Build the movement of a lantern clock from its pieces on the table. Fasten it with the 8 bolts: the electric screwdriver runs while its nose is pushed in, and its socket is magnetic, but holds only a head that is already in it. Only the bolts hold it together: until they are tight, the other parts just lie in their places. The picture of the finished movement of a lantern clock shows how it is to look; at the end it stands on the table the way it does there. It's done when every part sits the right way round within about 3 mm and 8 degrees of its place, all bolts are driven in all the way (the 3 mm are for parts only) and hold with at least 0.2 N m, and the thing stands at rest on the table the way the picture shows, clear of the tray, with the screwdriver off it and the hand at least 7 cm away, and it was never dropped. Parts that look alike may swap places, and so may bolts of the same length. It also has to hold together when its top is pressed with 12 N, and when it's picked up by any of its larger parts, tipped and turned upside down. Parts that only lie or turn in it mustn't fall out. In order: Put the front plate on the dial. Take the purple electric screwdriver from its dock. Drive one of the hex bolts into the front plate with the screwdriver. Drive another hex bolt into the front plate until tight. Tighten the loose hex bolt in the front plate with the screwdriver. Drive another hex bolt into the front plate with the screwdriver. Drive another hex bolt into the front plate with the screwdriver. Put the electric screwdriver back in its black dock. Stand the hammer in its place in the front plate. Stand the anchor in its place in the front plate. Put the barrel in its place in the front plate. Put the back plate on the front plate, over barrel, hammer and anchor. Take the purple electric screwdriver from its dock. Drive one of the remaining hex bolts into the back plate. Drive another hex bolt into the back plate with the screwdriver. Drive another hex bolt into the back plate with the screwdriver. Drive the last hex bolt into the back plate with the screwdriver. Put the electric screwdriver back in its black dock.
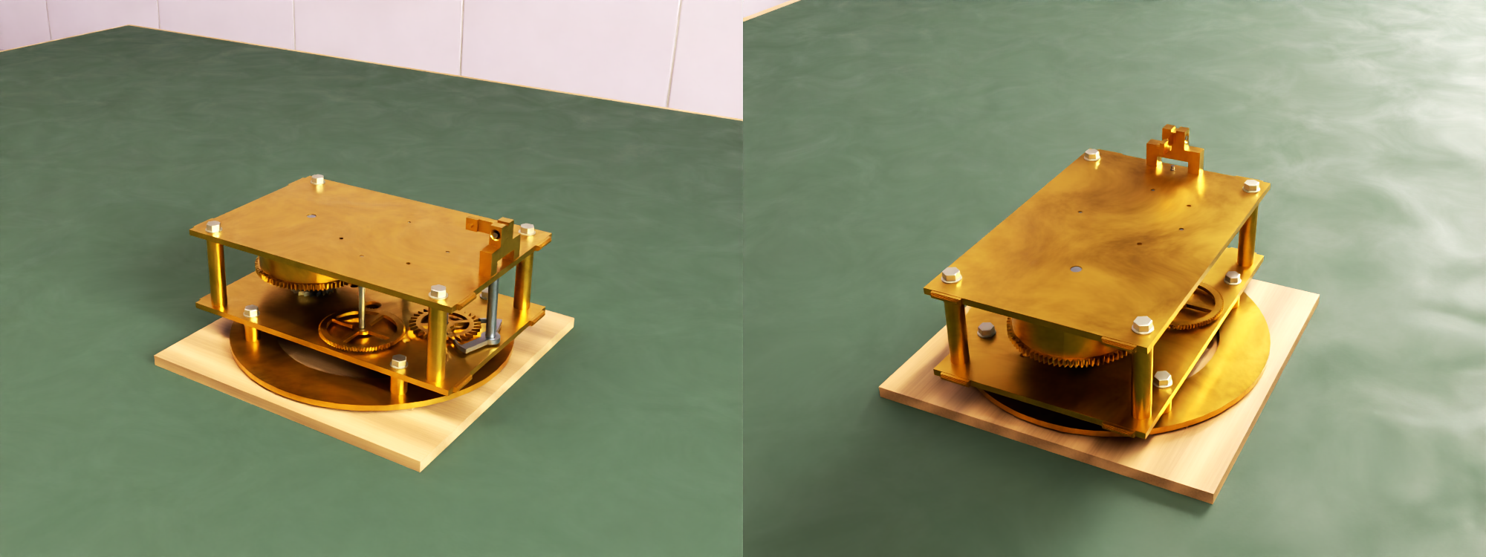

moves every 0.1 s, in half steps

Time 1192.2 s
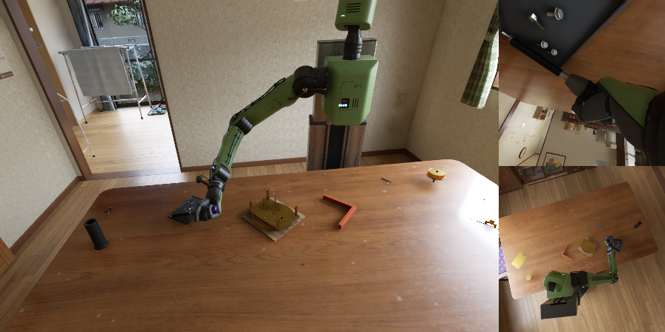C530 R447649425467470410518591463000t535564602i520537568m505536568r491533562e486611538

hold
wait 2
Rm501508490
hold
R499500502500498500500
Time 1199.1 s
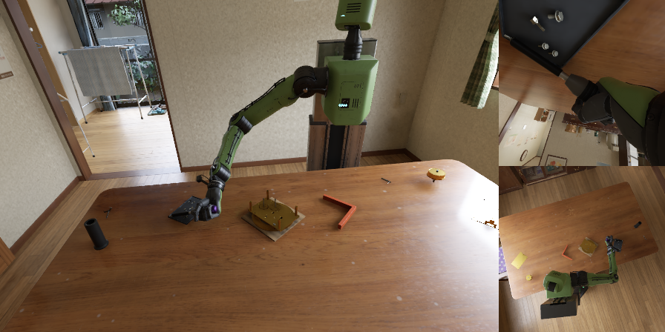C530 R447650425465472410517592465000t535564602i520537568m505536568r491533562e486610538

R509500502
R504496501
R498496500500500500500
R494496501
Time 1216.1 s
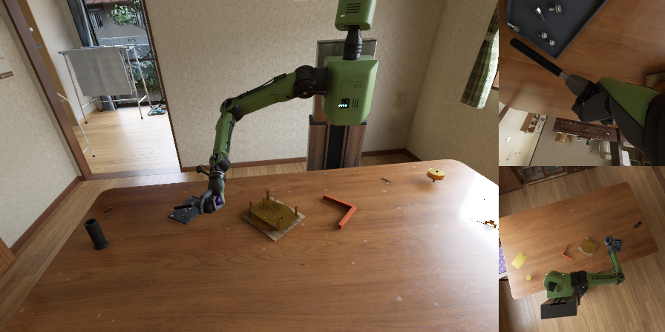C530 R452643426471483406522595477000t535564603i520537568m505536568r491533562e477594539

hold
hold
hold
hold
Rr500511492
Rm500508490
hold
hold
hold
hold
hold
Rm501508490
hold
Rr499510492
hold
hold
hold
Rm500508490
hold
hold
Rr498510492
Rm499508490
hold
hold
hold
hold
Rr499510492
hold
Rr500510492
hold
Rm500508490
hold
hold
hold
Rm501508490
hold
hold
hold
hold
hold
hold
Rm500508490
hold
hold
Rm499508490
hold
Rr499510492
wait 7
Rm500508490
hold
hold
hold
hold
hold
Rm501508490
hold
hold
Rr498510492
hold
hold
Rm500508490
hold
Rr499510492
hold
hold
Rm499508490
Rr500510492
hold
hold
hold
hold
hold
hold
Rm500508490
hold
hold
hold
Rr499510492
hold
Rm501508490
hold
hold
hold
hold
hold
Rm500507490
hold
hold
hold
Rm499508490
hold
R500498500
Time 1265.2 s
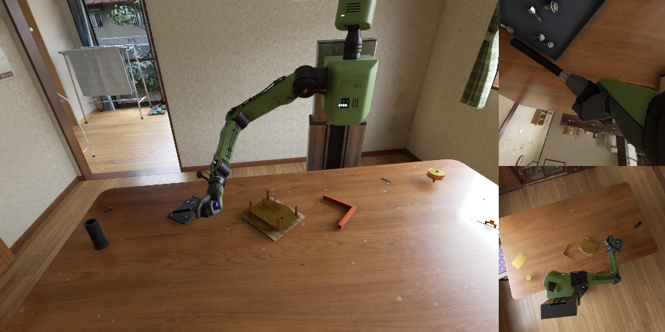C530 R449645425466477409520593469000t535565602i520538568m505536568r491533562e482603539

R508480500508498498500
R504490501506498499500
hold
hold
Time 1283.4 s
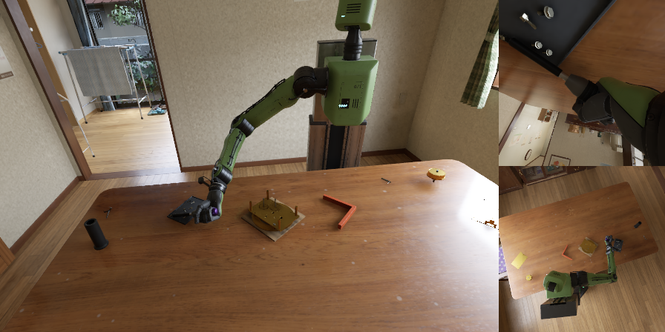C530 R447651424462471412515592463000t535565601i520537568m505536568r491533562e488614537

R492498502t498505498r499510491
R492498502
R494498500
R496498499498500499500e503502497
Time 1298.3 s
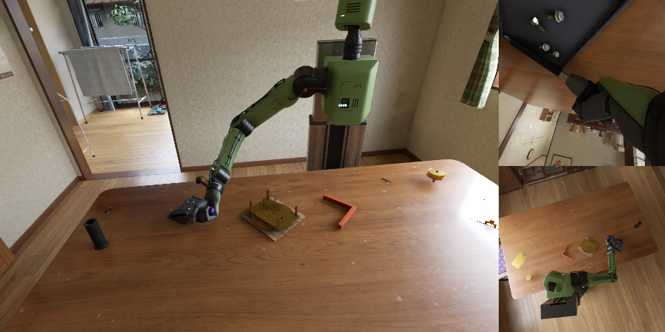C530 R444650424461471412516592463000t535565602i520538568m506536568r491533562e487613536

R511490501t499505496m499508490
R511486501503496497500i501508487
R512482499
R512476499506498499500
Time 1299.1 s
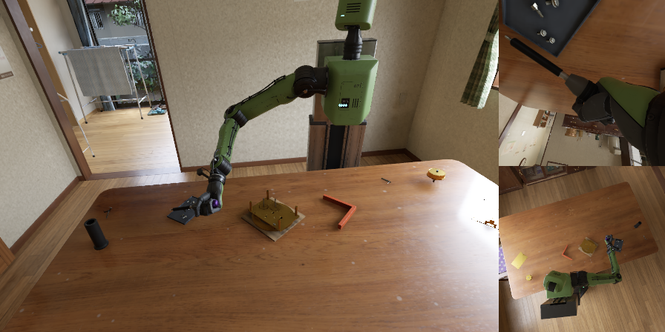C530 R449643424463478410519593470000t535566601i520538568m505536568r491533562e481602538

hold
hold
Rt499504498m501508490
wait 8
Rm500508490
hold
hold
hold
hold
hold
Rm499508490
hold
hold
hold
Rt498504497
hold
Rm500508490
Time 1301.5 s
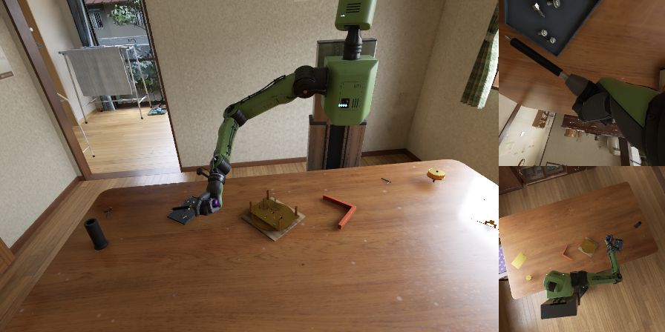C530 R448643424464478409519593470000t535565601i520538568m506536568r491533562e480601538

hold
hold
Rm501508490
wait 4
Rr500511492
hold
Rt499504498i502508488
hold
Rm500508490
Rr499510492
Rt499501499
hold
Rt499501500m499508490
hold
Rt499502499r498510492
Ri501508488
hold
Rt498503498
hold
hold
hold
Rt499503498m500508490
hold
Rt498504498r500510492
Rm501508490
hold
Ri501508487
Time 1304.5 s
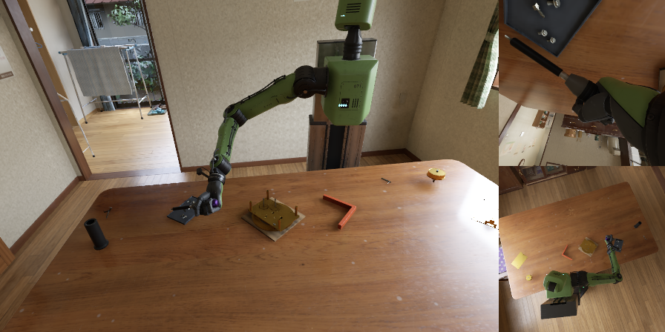C530 R448643424464478409519593470000t535565602i520538568m506536568r491533562e480601538

Rt499504497
Rr499510491
hold
hold
Rt498504497
hold
hold
Rt499504498m500507490
hold
hold
Rt498505498
Rm499508490
hold
hold
Rr499510492
Rt499505496
hold
Rm500507490
hold
hold
hold
Rm501508490
Rt498505496
hold
hold
hold
hold
Rt498504498
hold
Rm500507490
hold
hold
hold
hold
hold
hold
hold
Rm499507490
hold
hold
hold
Rr498510492
hold
hold
Rm500508490
Rr499510492
Rt499504498m501507490
hold
Rr500510492
Rt499505497
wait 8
Rt498505496
hold
hold
Rr499510492
hold
Rm500507490
hold
hold
hold
hold
Rt498504498
hold
R502490500m499507490
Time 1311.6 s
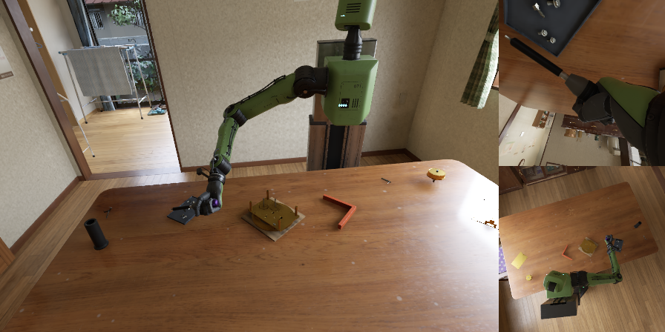C530 R448643424464478409519593470000t534565602i520538568m506536568r491533562e480601538

R502480500e500482500
R500474502e502476501
R501480504i502508487
hold
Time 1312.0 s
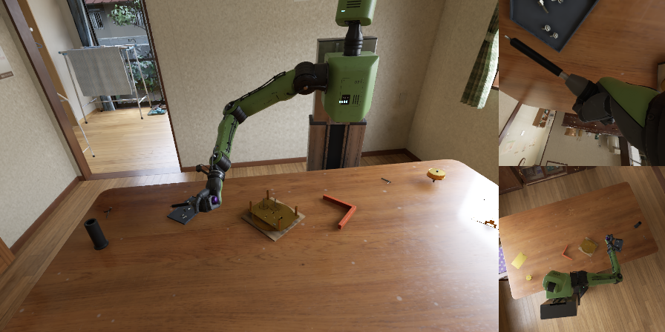C530 R448639424464478409519593470000t534565602i520538568m505536568r491533562e480597538

hold
hold
R502498501m500508490
Rt499502499
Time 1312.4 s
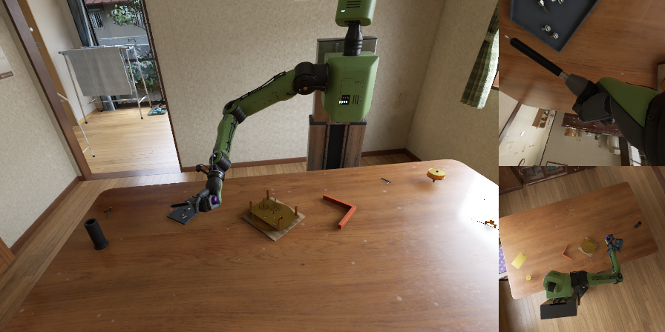C530 R448639424464478409519593470000t534565602i520538568m505536568r491533562e480597538

Rt500501499
Rm501507490
Rr498510491
Rt499502499
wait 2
Ri501508488
R500496500t498503499r499510492
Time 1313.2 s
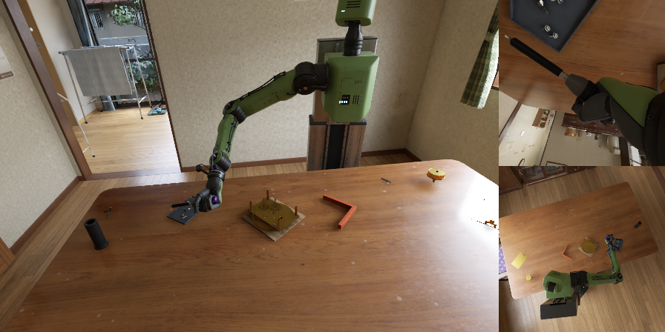C530 R448639424464478409519593470000t535564602i520537568m506536568r490533562e480597538

R501490498
R500480494500496500500t498503498
R501464487500492500500t498504498m500508490
R500452484500492500500
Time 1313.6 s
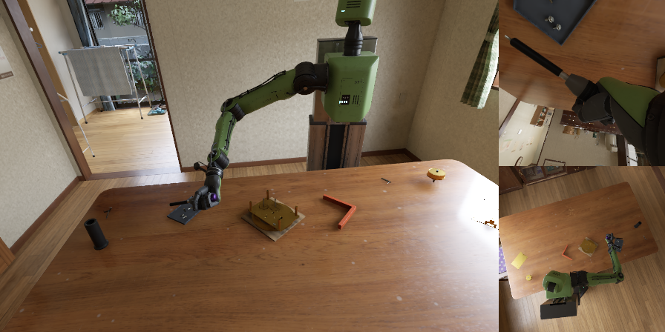C530 R448634422467478408520593470000t534564603i520537568m506536568r490533562e478594537

R499446482500492500500t498504498
R498452484502492501500r500510492
R499464488502494501500t499504497
R502478493
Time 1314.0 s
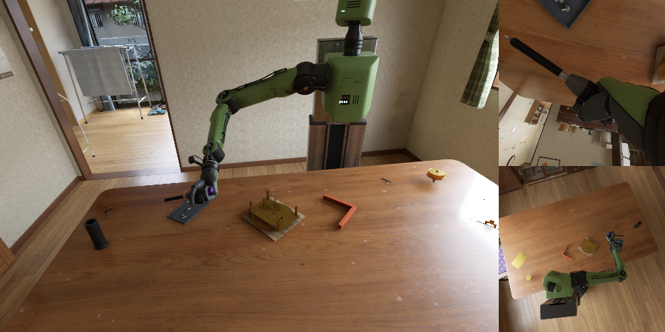C530 R448625418471478407521593471000t534564603i520538568m506536568r491533562e474584535

R501490498500498500500t499505496
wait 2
Rm499508490
hold
Ri501508488
hold
Rr499510492
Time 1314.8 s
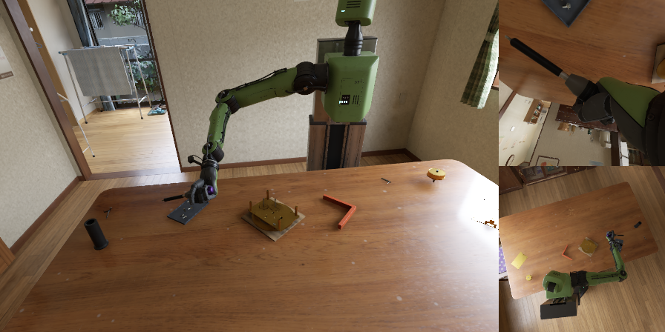C530 R448625418472478407521593471000t535565602i520538568m505536568r491533562e474583534

Rt498505497 B500500502
R508496498 B500500510
R523490494500496500500m500507490 B500500523
R540484488498492500500 B500500537
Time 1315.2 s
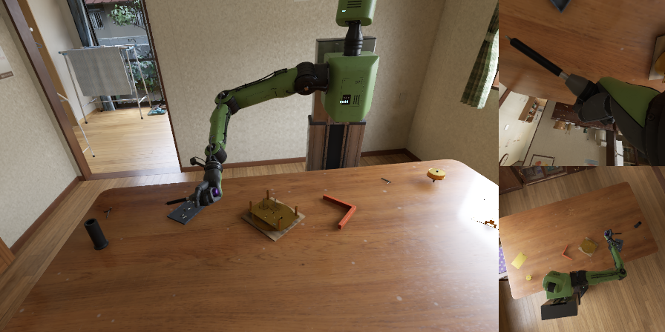C530 R456624411478477405523593472000t534565602i520538568m505536568r491533562e474583531

R550480485498490500500 B500500549
R551480489498490500500t498504498m501508490 B500500559
R546480494500490500500 B500500567
R539484498500490500500 B500500573
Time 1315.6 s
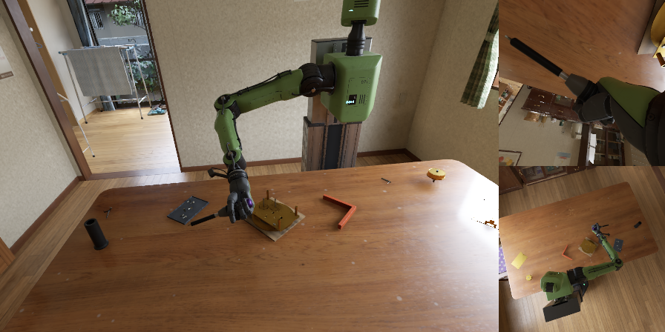C530 R489620387501476403530593477000t534565602i520538568m506536568r491533562e475582510

R531486500500492500500 B500500578
R525488502500494500500 B500500579
R515492502 B500500577
R503496503t499505497 B500500573
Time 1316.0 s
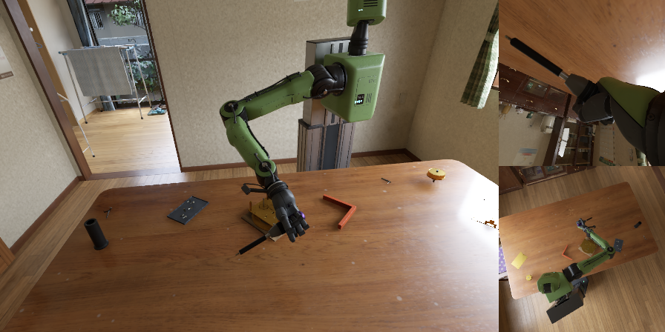C530 R529618367526475407535592485000t534565602i520538568m506536568r491533562e483581482

R492502500 B500500567
R485506498500502502500 B500500559
R476510494502506501500m500507490 B500500548
R466510490502510501500 B500500536
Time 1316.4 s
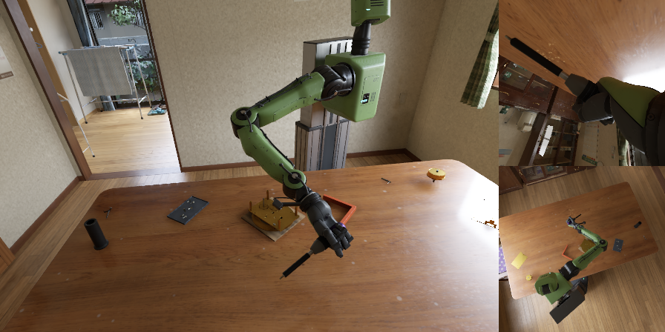C530 R553620356539476411536593491000t535565602i520538568m506536568r491533562e493581463

R460514488502510501500r498510492 B500500523
R453516485503510503500 B500500511
R457514486503510503500m499508490 B495500510
B485500522
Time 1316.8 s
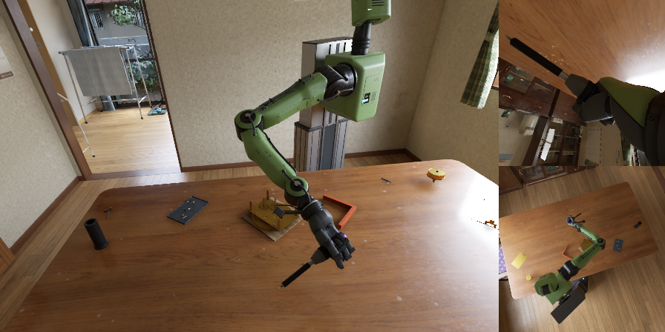C530 R551624352537478410535593491000t535565602i520538568m505536568r490533562e497582459

R512492507500498500500t498505496r499510492 B473499539
R541478523498492499500 B463498554
R551474528498490499500 B457497563
R542480526500490500500 B452497569
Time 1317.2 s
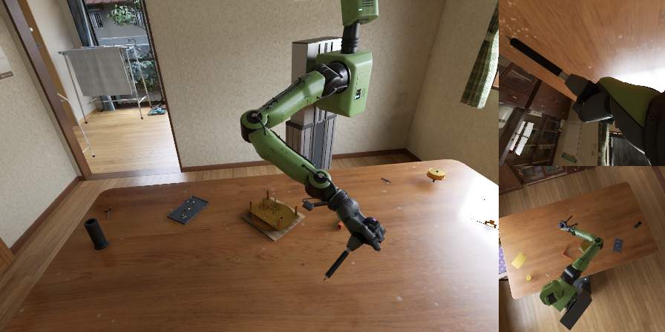C530 R580620365555476420537593497000t534566601i520538568m505536568r490533562e501582456

R528486520500492500500m500507490 B451497570
R514492513500494500500i501508487r500510492 B453497569
R503496505 B458497563
R494504491500502502500t498505498m501508490 B464498552
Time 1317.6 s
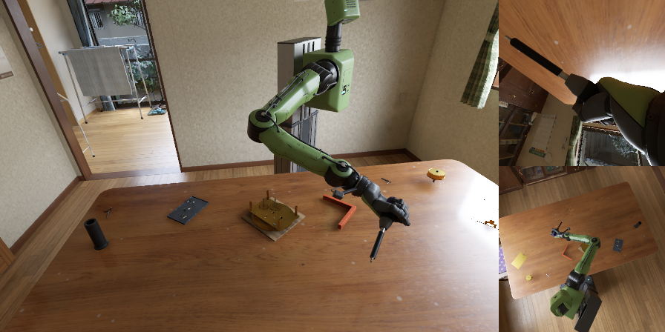C530 R604619382572475435537593506000t534566601i520538568m505536568r491533562e507581454

R479512476500506502500 B474499537
R466516463500510502500 B485499521
R460520457503512503500t498505497 B495500505
R457524453503514505500 B500500491
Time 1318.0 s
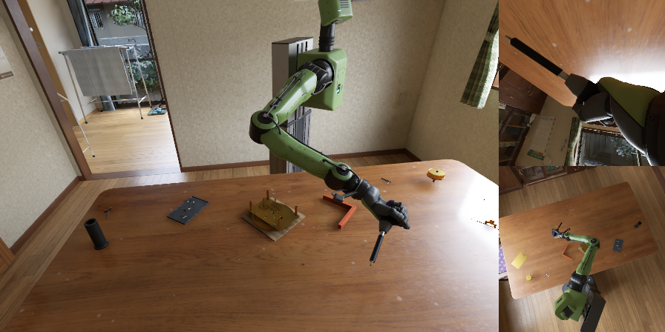C530 R601623380570477433536593506000t534565602i520538568m506536568r491533562e509583455

R453522454503514505500 B501500478
R449520462503512503500 B500500466
R448516466503512503500t498505496 B500500455
R449516470503510503500r499510492 B500500444
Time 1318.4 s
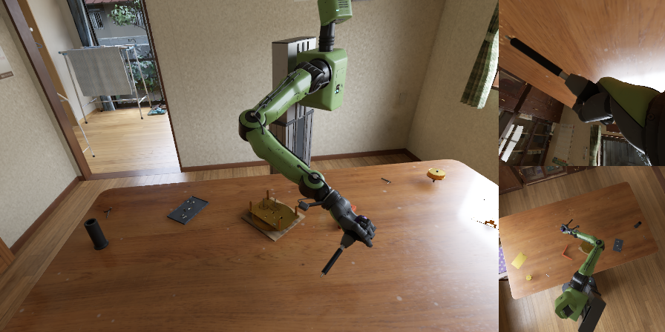C530 R570627370556479420535594501000t534565602i520538568m506536568r491533562e499583461

R452516473503510505500 B500500436
R453514477503508503500i502508487m500507490 B500500429
R459510484502506501500 B500500424
R465508491502506501500 B500500420
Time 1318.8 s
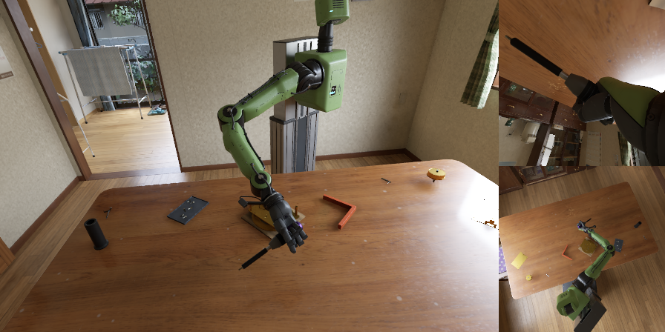C530 R519631372533482408533594493000t534566602i520538568m506536568r491533562e480583478

R474504496t500501499 B500500419
R485500500m499508491 B500500420
Rt500501500 B500500423
R511496501t499501500 B500500428
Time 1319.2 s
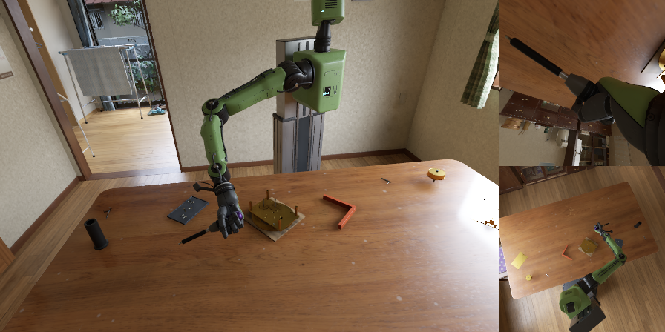C530 R474631389510482402531594486000t535564602i520537568m505536568r491533562e463583502

R520492499500498502500i501508487 B500500435
R532490498 B500500444
R543486497498496500500 B500500453
R550484495498494500500 B500500464
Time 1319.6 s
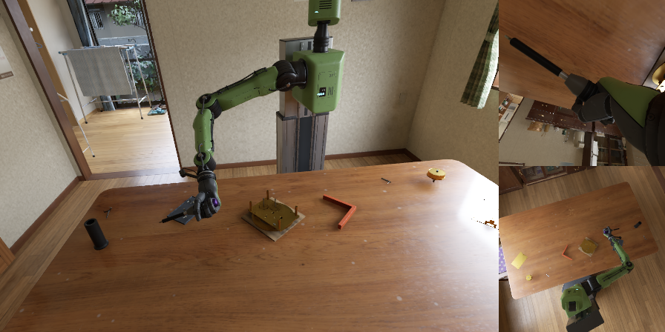C530 R455629405497481402528594481000t535564603i520537568m505536568r491533562e455583521

R552482495498492500500t499502499m500507490r498510492 B500500476
R557482496498490500500 B500500489
R559480495496490501500t499502498
R551482497498492500500t498503498
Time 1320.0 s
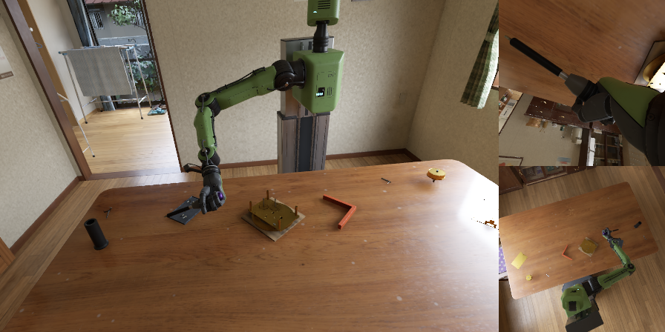C530 R462626408501478402529593479000t535564602i520537568m505536568r490533562e453583526

R532488498500494500500r499510492
R516492500500496500500m501508491
hold
hold
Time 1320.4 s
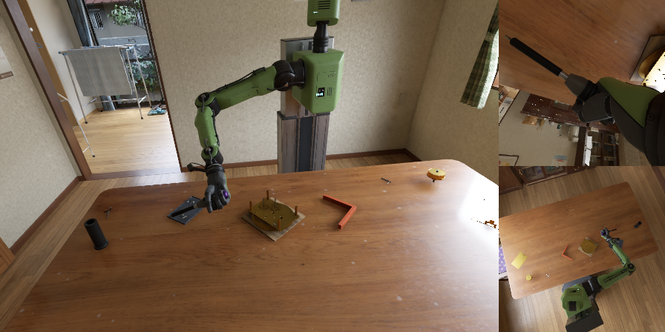C530 R466625408503478403530593480000t535564602i520537568m506536568r490533562e453583526

Rt498503498
hold
Rt498504498r500510492
hold
Rt500502499
Rt500501500m500507491
hold
hold
Rt499502499
Rt499502498r499510492
Ri500508488m499507491
hold
Rt498503498
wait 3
Ri501508488
Rt499503498r499510492
Rm500507490
Rt499504498i502508488
hold
Rm501508491
Rt499503499
Rt500501499
hold
Rt499501499
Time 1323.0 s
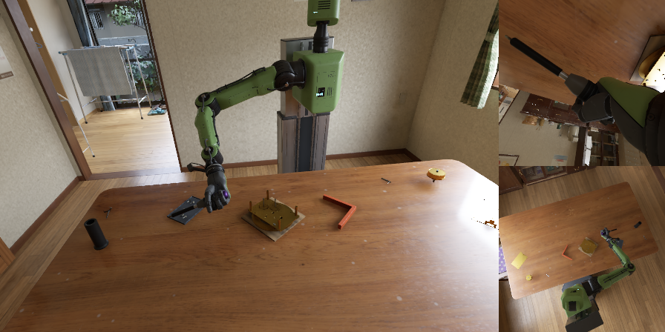C530 R466625407503478403530593480000t535564602i520537568m506536568r491533562e453583526

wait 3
Rm500507490
hold
Ri501508488
hold
Rt499502499
Rm499508491
hold
Rt499503499
Ri500508487
hold
Rt498503498
hold
Rt498504497m500507490
hold
Ri501508488m501507490
R504498501502498500500
R509496502501498498500
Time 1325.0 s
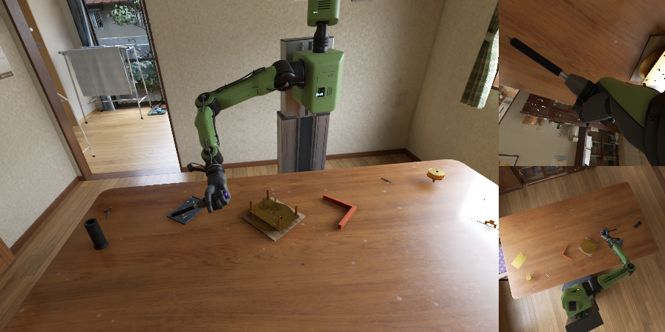C530 R466625408503478403530593480000t534565602i520538568m506536568r491533562e453583526

R519494501502494491500i502508487
R528494503503490487500
R539492507504484483500t499504497
R550488510507480478500t499503499
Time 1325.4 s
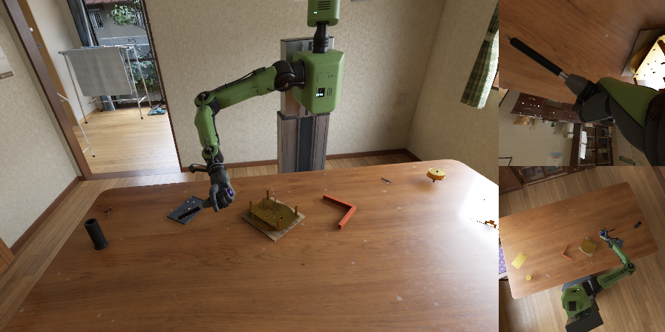C530 R471624408508479403540590483000t534565602i520537568m506536568r491533562e452581525

R557484514508478473500t500501499m500508491
R558484516510478473500t500501500
R556484519511478472500
R557482520511476472500
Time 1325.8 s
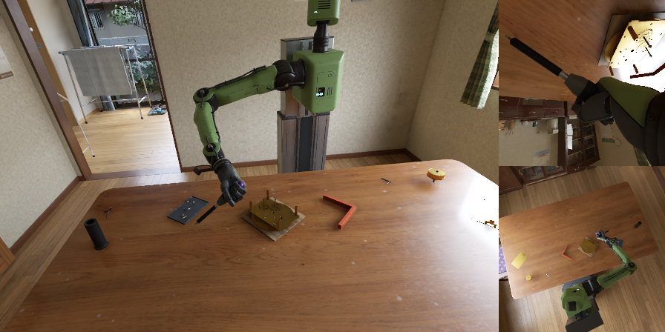C530 R484621411519482404559581496000t535564603i520537568m506536568r491533562e452577524

R557480520513476472500t499502499
R557478522514476474500
R556478525514476476500t498503498
R555478527516478475500i501508488
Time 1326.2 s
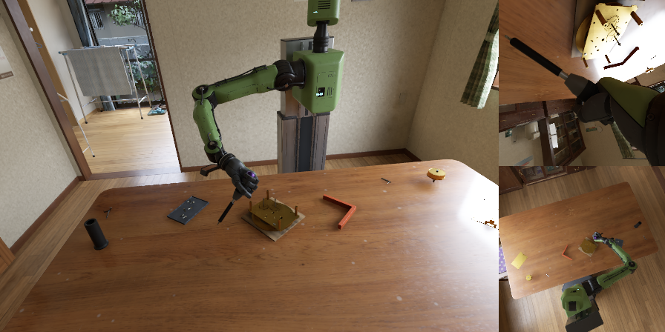C530 R496618416532486406573567514000t535564603i520537568m506536568r491533562e451574522

R553476530518478475500r498510492
R551472530518476475500t499502499
R552472532519476477500
R551474537519478477500
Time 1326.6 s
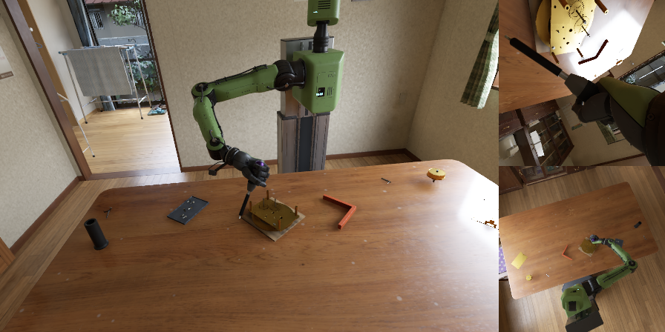C530 R507613422545491411580549535000t535564603i520537568m506536568r490533562e451571521

R549478539519478479500
R546480542521478478500m499507491r499510492
R544480544524478479500t499503498
R543482547524478481500
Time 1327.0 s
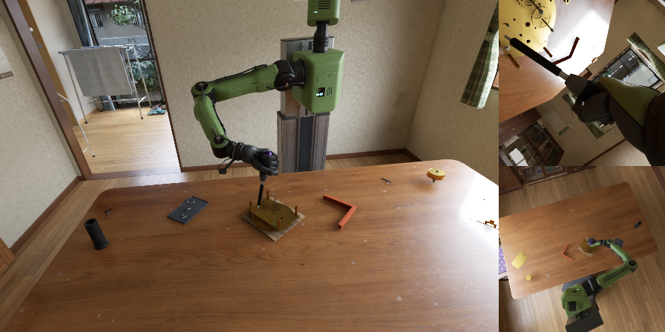C530 R517609431557495418579529553000t535564603i520537568m505536568r490533562e451570521

R539488546525480483500
R532494545525482485500r500510492
R525498541522484488500t499504498
R517500533518488491500
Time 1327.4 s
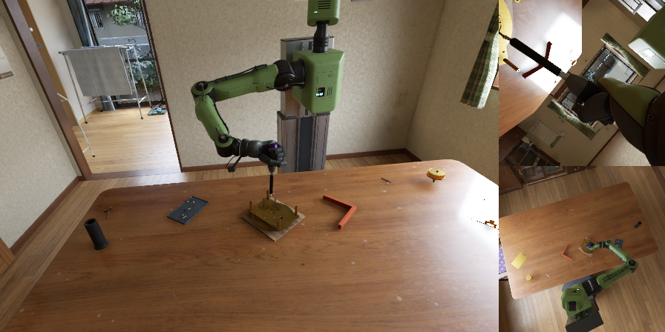C530 R525608440567502426574511567000t535564602i520537568m505536568r491533562e451570521

R510502524513492493500t499504497m500507491
R506502515509496496500
R504500507
R502498501502498501500i501508488m501507491
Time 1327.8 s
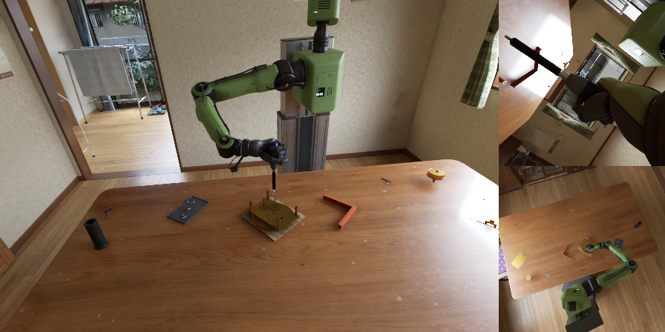C530 R526609444570504428571503570000t535565602i520537568m505536568r491533562e451571521

Rt498504498
hold
R500500500
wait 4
Rm500507491
hold
Rt498505497
Rr499510491
Rm499507491
hold
